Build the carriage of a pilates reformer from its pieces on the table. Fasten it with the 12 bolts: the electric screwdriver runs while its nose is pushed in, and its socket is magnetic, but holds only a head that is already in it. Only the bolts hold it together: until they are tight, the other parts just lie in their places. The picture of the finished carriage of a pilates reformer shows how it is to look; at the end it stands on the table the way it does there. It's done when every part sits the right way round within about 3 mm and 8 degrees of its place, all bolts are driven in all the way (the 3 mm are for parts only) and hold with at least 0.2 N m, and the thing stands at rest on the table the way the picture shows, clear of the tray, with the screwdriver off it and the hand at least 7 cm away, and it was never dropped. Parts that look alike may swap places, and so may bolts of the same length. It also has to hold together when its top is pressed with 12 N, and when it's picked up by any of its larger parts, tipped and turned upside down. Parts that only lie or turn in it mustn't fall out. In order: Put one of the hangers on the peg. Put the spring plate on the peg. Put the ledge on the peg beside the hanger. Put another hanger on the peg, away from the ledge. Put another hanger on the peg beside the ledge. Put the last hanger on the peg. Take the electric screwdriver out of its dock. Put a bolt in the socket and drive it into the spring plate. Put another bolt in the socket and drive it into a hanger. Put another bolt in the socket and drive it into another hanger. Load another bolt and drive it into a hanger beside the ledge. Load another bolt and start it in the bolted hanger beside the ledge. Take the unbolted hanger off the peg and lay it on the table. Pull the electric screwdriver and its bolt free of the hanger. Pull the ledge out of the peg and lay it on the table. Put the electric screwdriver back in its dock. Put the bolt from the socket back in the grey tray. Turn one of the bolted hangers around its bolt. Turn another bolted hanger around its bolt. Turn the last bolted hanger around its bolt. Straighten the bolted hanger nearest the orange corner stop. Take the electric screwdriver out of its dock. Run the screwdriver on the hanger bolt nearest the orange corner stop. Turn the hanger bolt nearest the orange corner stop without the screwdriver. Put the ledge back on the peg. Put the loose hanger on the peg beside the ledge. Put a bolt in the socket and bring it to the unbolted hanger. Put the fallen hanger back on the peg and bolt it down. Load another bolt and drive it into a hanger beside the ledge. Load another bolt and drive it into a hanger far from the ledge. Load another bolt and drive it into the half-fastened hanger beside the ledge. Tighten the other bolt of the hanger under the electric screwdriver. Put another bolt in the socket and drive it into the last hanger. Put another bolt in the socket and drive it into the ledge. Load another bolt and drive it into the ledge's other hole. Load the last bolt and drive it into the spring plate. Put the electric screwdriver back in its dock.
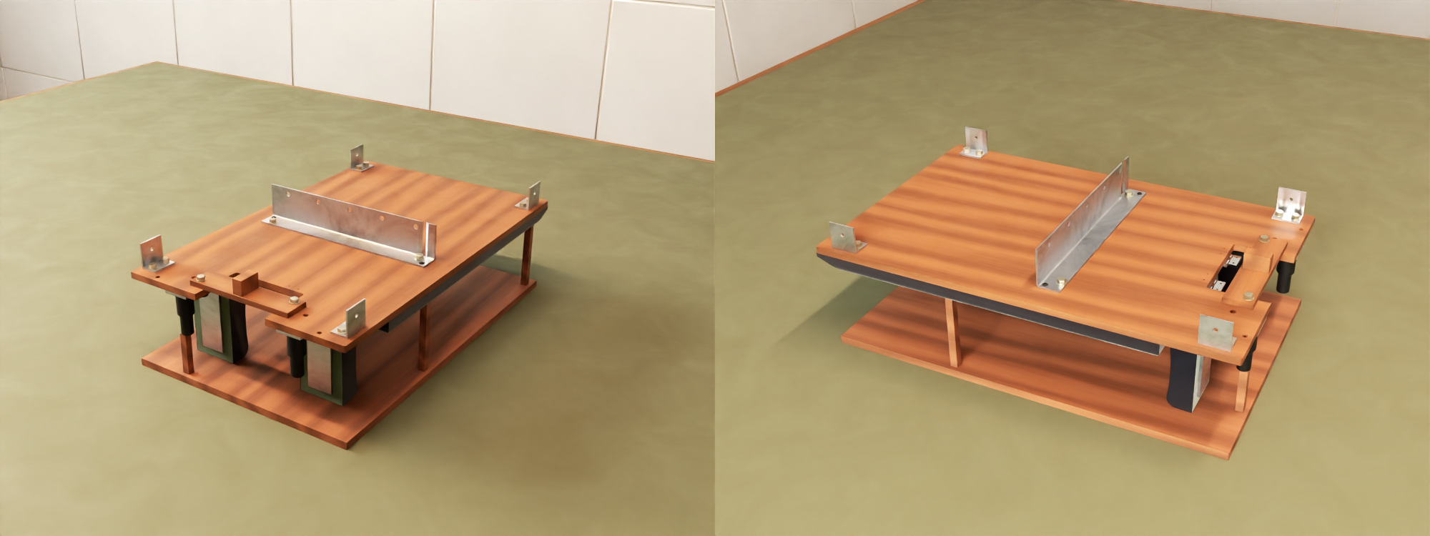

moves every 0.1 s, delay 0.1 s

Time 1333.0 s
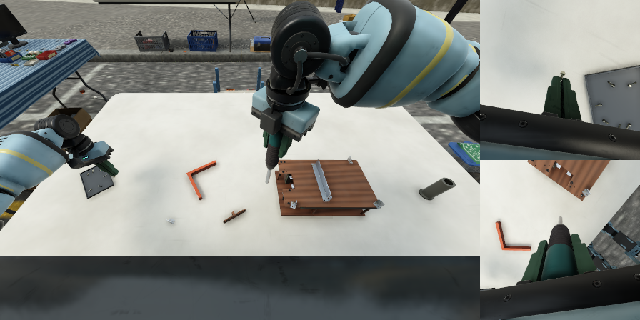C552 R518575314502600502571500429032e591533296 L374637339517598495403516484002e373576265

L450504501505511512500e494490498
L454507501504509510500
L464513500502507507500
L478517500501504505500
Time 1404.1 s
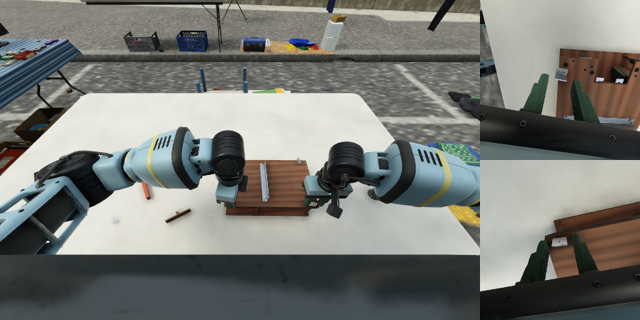C552 R559631307501600501400501500035e626565272 L493624307499600499518501598034e418577296

hold
hold
hold
hold
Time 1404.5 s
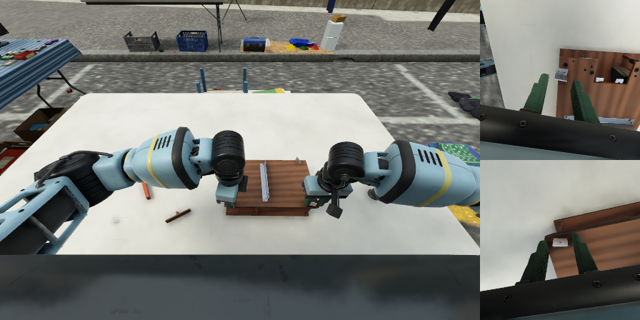C552 R559631307501600501400501500035e626565272 L493624307499600499518501598034e418577296

hold
hold
hold
hold
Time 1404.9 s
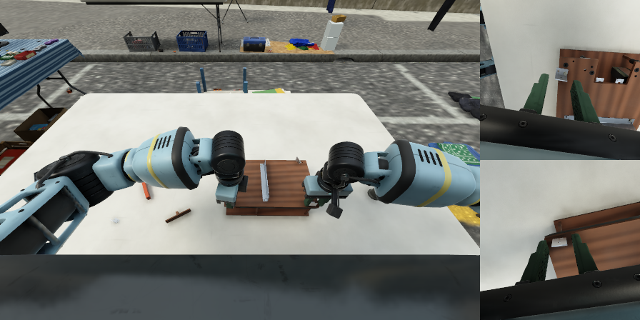C552 R559631307501600501400501500035e626565272 L493624307499600499518501598034e418577296

hold
hold
hold
hold
